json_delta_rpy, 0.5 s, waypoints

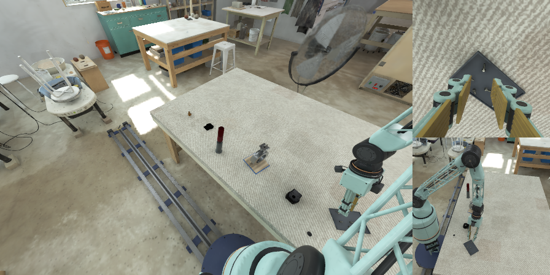R 372 -390 79, -31 -25 -92, 65 -76 -1, 37. Base. Head 12 50. Camera 55 226 820, 63 13 -77, 21 -98 0

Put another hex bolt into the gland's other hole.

{"arm": {"position": {"x": -2.7, "y": -5.7, "z": -8.9}, "rotation": {"roll": -0.6, "pitch": -0.1, "yaw": 0.5}, "grip": 0.18}}
